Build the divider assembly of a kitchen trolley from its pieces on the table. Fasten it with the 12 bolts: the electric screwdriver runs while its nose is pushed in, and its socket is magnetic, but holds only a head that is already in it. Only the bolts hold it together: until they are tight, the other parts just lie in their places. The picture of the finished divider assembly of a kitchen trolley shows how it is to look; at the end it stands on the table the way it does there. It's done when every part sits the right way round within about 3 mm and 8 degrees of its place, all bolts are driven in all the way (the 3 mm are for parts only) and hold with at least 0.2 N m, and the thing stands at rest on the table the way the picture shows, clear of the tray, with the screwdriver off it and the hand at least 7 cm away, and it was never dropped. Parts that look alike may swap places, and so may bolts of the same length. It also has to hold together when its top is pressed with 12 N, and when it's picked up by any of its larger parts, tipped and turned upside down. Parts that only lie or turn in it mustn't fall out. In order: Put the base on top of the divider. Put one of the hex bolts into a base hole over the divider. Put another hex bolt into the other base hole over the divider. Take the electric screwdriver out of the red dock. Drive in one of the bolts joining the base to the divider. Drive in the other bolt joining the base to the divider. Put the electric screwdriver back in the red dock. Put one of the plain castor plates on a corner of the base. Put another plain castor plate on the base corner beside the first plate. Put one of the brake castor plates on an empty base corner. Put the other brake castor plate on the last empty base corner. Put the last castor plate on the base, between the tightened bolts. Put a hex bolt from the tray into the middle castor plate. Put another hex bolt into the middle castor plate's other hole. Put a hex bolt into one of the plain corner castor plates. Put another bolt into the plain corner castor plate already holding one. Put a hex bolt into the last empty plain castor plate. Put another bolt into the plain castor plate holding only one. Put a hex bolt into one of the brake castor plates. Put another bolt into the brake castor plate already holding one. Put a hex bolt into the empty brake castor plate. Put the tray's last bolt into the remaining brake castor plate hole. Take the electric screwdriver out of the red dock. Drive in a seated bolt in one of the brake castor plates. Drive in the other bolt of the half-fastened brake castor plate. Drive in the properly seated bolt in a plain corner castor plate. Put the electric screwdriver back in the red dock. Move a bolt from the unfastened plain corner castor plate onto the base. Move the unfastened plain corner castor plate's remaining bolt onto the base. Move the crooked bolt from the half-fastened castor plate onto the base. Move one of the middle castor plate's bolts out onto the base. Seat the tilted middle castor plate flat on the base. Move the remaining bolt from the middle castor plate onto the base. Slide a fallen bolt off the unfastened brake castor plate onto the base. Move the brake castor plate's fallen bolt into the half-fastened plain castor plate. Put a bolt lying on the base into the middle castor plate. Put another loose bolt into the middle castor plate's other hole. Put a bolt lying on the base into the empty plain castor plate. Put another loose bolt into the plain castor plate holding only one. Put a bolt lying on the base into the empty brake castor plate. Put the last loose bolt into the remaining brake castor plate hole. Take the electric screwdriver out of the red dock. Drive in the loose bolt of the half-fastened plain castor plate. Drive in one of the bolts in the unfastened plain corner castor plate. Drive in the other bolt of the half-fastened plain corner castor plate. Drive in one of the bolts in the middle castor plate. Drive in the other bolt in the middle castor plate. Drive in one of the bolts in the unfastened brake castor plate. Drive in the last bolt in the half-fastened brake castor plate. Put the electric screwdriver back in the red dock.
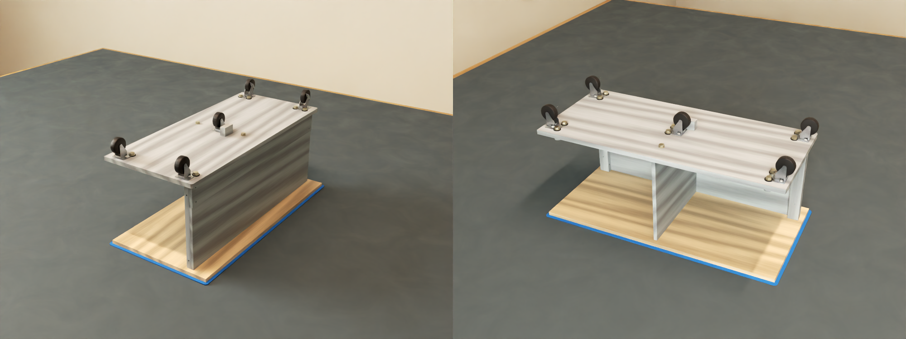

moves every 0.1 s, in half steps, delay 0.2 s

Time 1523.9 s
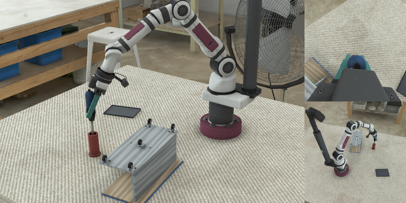C524 R430683627457590494486500599032

R503540501
R503532501
R500526500
R500520500
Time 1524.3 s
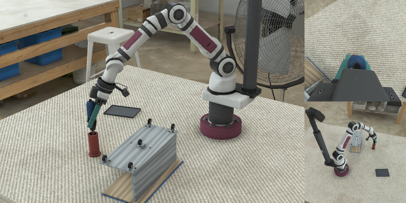C524 R430693627457590494486500599032

R500516500
R500510500
R500508500
R500506500
